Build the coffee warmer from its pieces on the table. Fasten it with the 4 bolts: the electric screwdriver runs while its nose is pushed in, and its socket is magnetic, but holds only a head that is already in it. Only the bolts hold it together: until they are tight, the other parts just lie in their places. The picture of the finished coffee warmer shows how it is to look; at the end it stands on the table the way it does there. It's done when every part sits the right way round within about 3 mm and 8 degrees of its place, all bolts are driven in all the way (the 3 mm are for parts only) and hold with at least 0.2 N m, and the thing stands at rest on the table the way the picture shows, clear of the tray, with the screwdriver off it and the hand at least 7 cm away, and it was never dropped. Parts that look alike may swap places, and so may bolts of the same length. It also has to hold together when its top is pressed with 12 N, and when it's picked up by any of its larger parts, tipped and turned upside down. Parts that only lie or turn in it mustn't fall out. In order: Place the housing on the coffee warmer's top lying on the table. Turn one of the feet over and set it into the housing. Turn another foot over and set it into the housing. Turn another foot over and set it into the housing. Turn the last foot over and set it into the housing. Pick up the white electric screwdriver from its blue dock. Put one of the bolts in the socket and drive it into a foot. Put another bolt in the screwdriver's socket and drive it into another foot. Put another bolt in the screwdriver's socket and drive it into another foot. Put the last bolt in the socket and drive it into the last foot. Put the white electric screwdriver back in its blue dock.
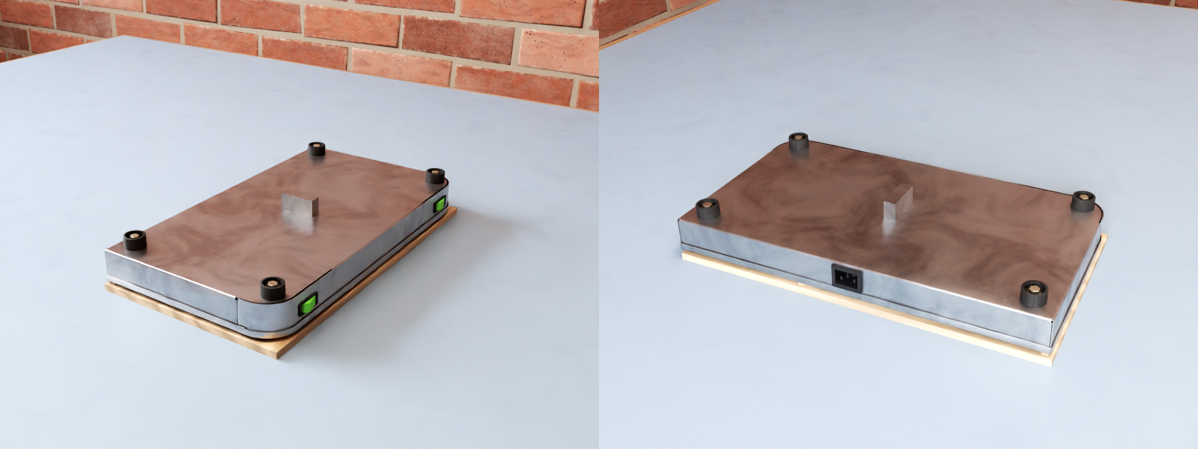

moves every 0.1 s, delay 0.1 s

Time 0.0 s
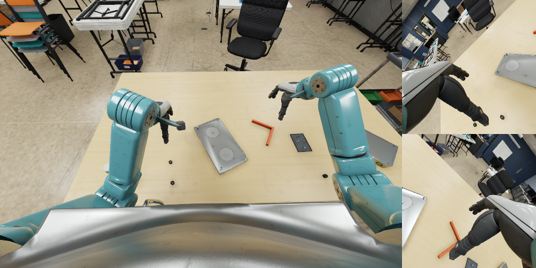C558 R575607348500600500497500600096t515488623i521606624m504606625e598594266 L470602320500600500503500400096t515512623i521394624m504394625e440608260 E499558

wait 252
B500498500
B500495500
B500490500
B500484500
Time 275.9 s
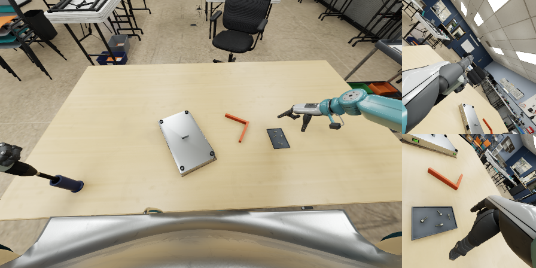C557 R608632349499600500428499569072t515488623i515606624m506543574e623551272 L386578287593493536536499407000t566405580i522450582m505453580e401588196 E499558

L500473500
L500480500
L500488500m500501495
hold
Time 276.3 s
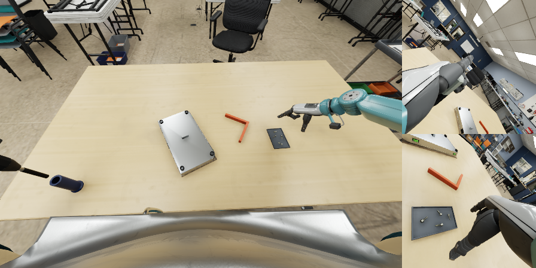C557 R608632349499600500428499569072t515488623i515606624m506543574e623551272 L386568287593493536536499407000t566405580i522450582m505454580e399585195 E499558

hold
Li500501495
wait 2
Li500501495m500501495
B500497500
B499486501
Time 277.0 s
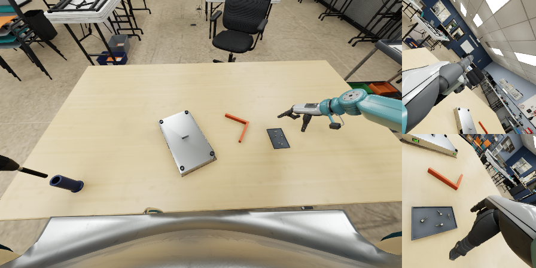C557 R608632349499600500428499569072t515488623i515606624m506543574e623551272 L386567287593493536536499407000t566405580i522451582m505454580e398585195 E499558

Li500501495 B498471502
B497460502
Lm500501494 B496459502
B497469502
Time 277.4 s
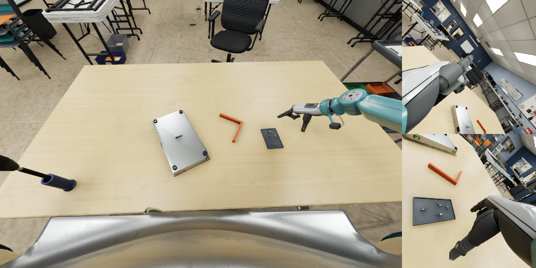C558 R611634352500600500427499568072t515488623i515606624m506543574e627553275 L390569286592493537538499407000t566405580i522451582m505454580e403587194 E499558

B499486501
Li500501495
hold
hold
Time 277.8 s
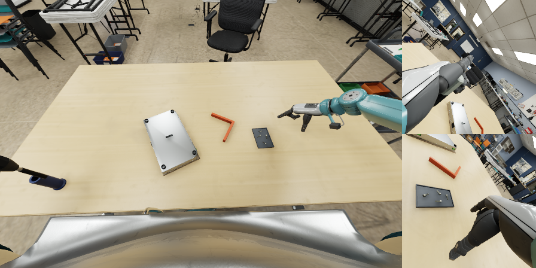C557 R606633353499600500426499567072t515488623i515606624m506543574e623552276 L386569285592493538538499408000t566405580i522451582m505455579e400586193 E499558

hold
hold
hold
hold
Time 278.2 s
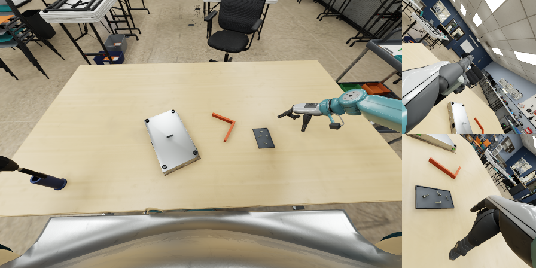C558 R609636349499600500427499569072t515488623i515606624m506543574e623555271 L387572285593493537537499407000t566405580i522452582m505455579e399590193 E499558

hold
hold
hold
hold
hold
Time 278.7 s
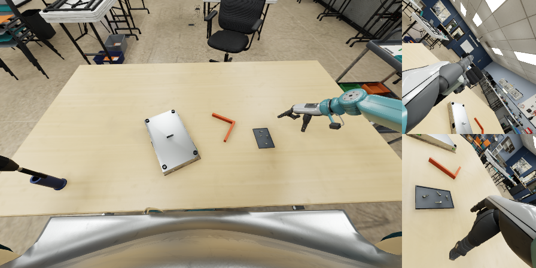C558 R609636348499600500427499569072t515488623i515606624m506543574e624555271 L387572285593493537537499407000t566405580i522452582m505455579e400590193 E499558

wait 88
Rt500502501i500498501
R499500499500498500500t500508502i499493502 L504500502498500500500
R497501498500495500500t500512502i499489502 L509502506496501498500
R493502497500492501500t500513501i500488501 L518504512494501495500
R490503496500488501500t500510500i500488496 L526506517491501493500
R487504494500484501500i500490492 L533508522489500491500
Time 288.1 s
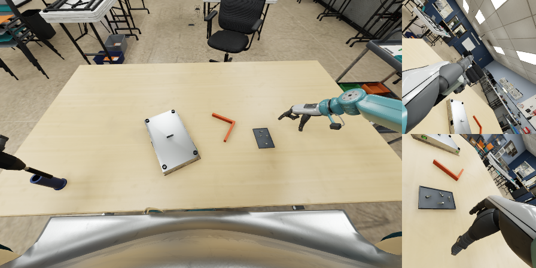C557 R606634352499600500422499563057t515497625i515595626m506543574e623553277 L390570288592491538537493407000t566405580i522452582m505455579e401586193 E499558

R485504493500482501500i500489485 L538509526488500490500
R483505492500481501500t500500497i501489485 L540508529489499489500
R483504492500481501500t500504494i501490490 L540506530490497489500e492495502
R483504492500481501500t501509487i502490496 L541505529491496488500i500501495
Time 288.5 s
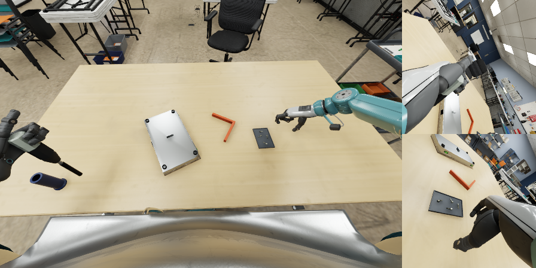C558 R601638345497600500410498543042t515504625i515579612m506543574e620559275 L406576298591483538533473409000t566405580i522452582m505455579e400589192 E499558

R483504492500481501500t501511483i501491499 L542506527492495488500
R482505492500480501500t501510487i502488500 L543507526493495489500
R482505491500480501500t501509493i501495500 L543507524494494489500
R482505491500481500500t501509498i501495500e488502512 L541507521496494489500
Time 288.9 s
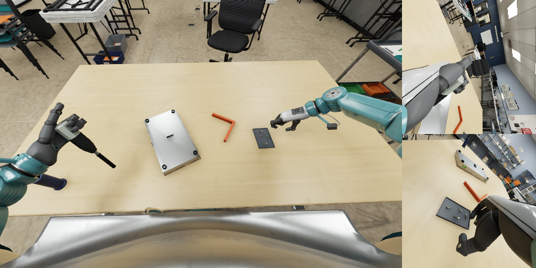C558 R593640342496600500401496515025t516516609i517567608m506543574e616561279 L423579310585472545531458415000t566405580i522452581m505455579e396588195 E499558

R482505491500481501500t501511499i500496500 L538506518497495490500
R482506492500481501500t501509500 L535505515498496490500
R483508492499481501500t500509500 L533506513498496491500e472489541
R484508492499481501500t499498499i500497499 L534509512498495491500e492506537
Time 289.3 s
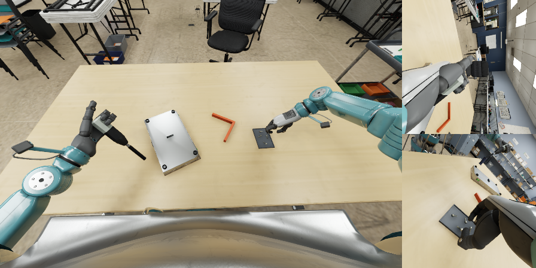C557 R584640342495600499401495485010t517527607i518562608m506543574e610560288 L439578320575461553531449419000t566405580i522452581m505455579e387581207 E499558

R484508493500481501500t500498499i501497499m501500497 L537511511498496491500e511523530
R485508494500483501500 L542510509500497489500e529535521
R487508495500485501500i500498499m500500497 L547511508501498489500i500501495
R491505496500489501500t500501499m500500497 L550510508502499489500
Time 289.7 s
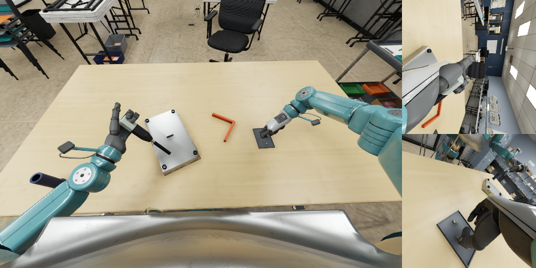C558 R579646335494600497408493461009t517528606i519559607m506543572e604566288 L455584323566450557526444421000t566405580i522452581m505455579e390594218 E499558

R494504497500493501500t500501500 L551509508502500489500
Rt500501500m500501498 L551509508502501489500e563529505
R499500500500499500500m500501498 L550511510503503490500e552520512
L550512511503504490500
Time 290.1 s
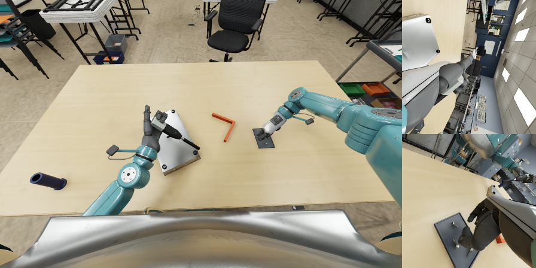C558 R576648334493600497413492451007t517529606i518558607m506543569e600567290 L476588326556438555517444419000t566405580i522453581m505456579e416609221 E499558

Rt500501500 L549513512503506491500
L549512514503507492500
L548512516503507493500
L544510515503507494500
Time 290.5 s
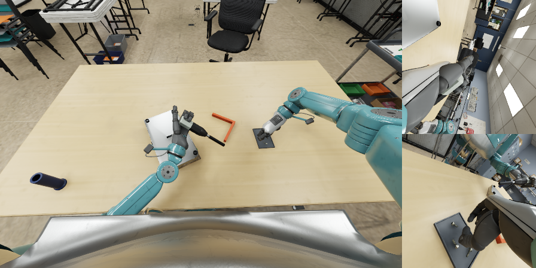C558 R576648334493600497413492451007t517529606i518558607m506544567e600567290 L497593331551428547503447415000t566405580i522453581m505456578e427613236 E499558

L537508513503507495500m500500495
L526506510501505496500
L517505507500503498500
L509502503500502499500i501501495
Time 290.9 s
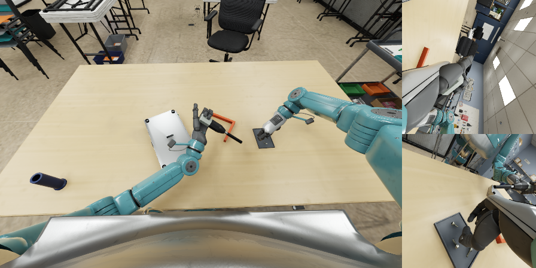C558 R576648334493600497413492451006t517530606i518558607m506544567e600567290 L512596336548422539492452413000t566405580i522453581m505456578e436611251 E499558

hold
hold
L500499500499500500500m500500495
L500500500i500501495
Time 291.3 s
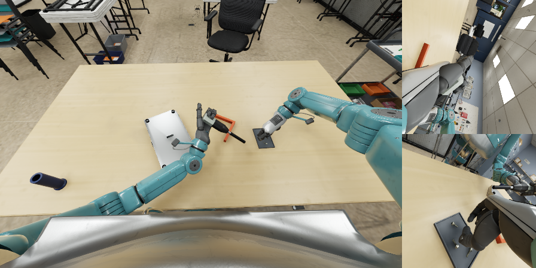C558 R576648334493600497413492451006t517530606i518558607m506544567e600567290 L515597337548421538489452413000t566405580i522453581m505456578e437610253 E499558

hold
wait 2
Lm500500494
hold
hold
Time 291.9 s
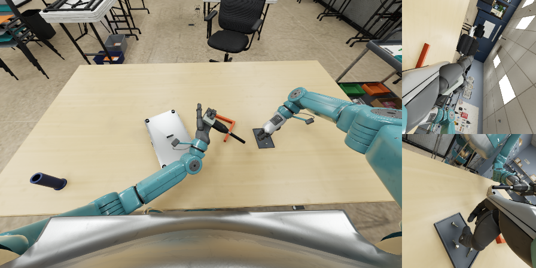C558 R576648334493600497413492451006t517530606i518558607m506544567e600567290 L515597337548421538490452413000t566405580i522453580m505456578e437610253 E499558

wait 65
R500501499
R501503498500498500500
R502506496500496500500
R503509494500495500500
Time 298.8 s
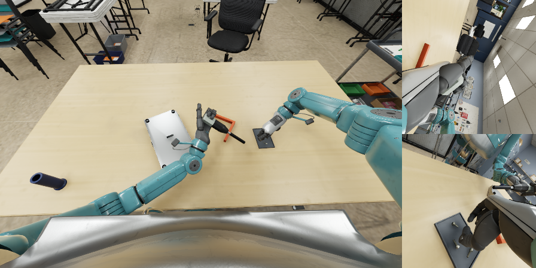C558 R576648333493600497414492450006t517530606i518558607m506544567e600568290 L515597337548421538490452413000t566405580i522454580m505456578e437610253 E499558

R504511494500495500500
R503511495500496500500
R502511497500497500500
R501509499
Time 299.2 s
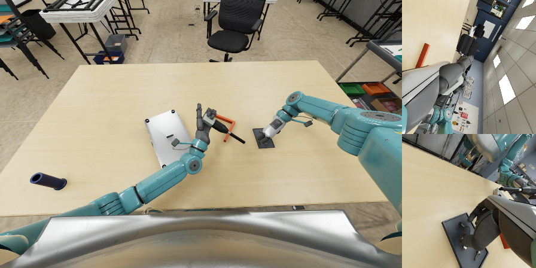C558 R578652331493600496417492444006t517530606i518558607m506544567e597570291 L515597337548421538490452413000t566405580i522454580m505456578e437610253 E499558

R500507500
R500505499
R500505499
hold
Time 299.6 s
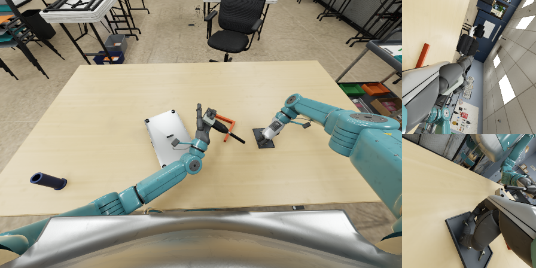C557 R577652335493600496419492442006t518530605i518558607m506544567e593569295 L513594339547421539491452413000t566405580i522454580m505456578e438607254 E499558

R500503499499500500500 L500499501
hold
hold
hold
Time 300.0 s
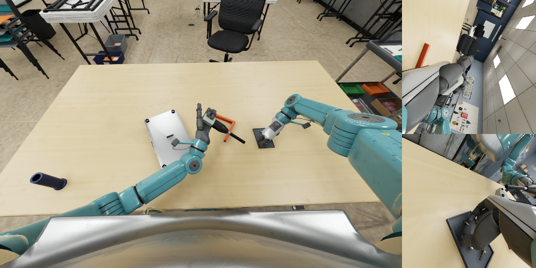C557 R577652335494600496419493442005t518531604i518558607m506544567e593569296 L513594339547421539491452413000t566405580i522454580m505456578e437607254 E499558

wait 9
Rt500499501
R499501499i500499499m500500499
R499500499i501496500m500500498
Rt500500501i501496499
hold
R500500500t500501501i500497500
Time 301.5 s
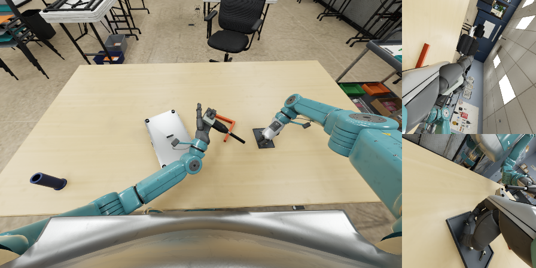C558 R578655331494600496418492443004t518531605i519555607m506544566e593572291 L515597337548421538490452413000t566405580i522454580m505456578e437610253 E499558

Rt500501500i500498500m500501499
Rt500502500i500498500
Rt500502500i500498500
Ri500498500
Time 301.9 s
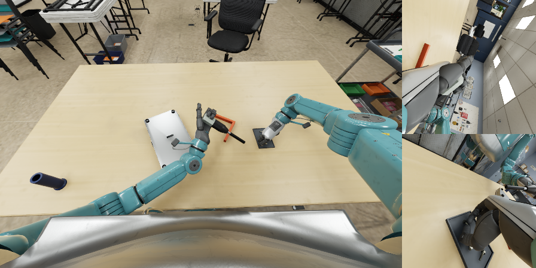C558 R578655331493600496418492443002t518532605i519553606m506545565e593573291 L515597337548421538490452413000t566405580i522454580m505456578e437610253 E499558

Rt500502500i500498500
Rt500502500i500498500
Rt500502500i500498500
Rt500502500i501498500
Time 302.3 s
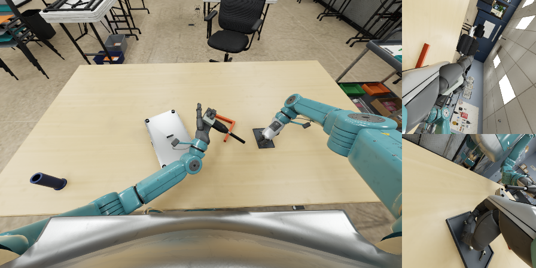C558 R578655331493600496418492443000t518535605i519551606m506545564e593573291 L515597337548421538490452413000t566405580i522454580m505456578e437610253 E499558

Rt500502500i501497499
Rt500502500
Rt500503499i500496498
hold
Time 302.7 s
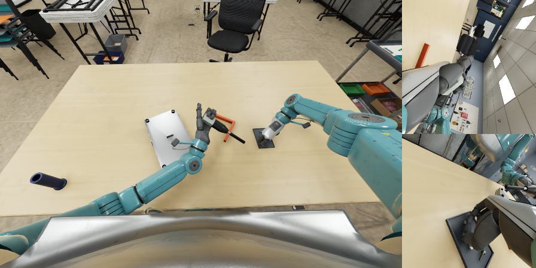C558 R578655331493600496418492443000t518536605i520550607m506545564e593573291 L515597337548421538490452413000t566405580i522454580m505456578e437610253 E499558

Rt500503499
hold
hold
R500501499501500499500
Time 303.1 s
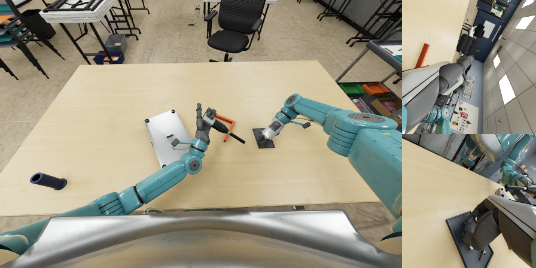C558 R578655331493600496418492443000t518536605i519550607m506545564e593573291 L515597337548421538490452413000t566405580i522454580m505456578e437610253 E499558

hold
hold
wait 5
Rt500505498i501495497
R500500500t501508497i502492495
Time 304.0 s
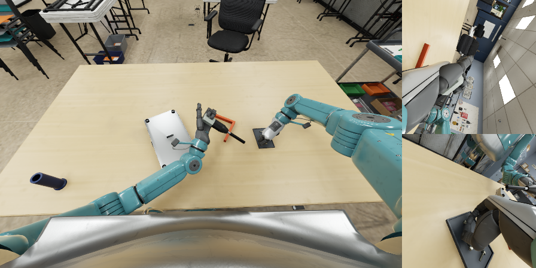C558 R578655331494600496418493443000t518536605i519550607m506545564e595572291 L515597337548421538490452413000t566405580i522454580m505456578e437610253 E499558

R500499500t501510496i502491494
R500497500i502490494m500500499
R500496500i502490493
R500494500t501507497i502491494
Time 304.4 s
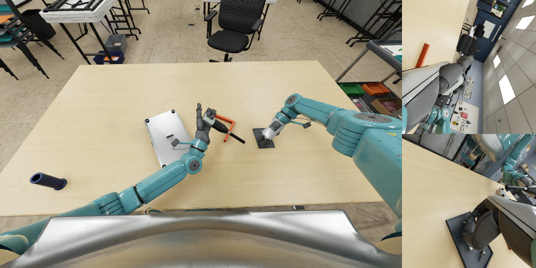C558 R578655331494600496418493443000t518537605i519550608m506545564e595572291 L515597337548421538490452413000t566405580i522454580m505456578e437610253 E499558

R500491500500501500500t501508496
R499489500501503499500i502491493
R499488499501505498500t501509496m500500499
R499488499501507497500
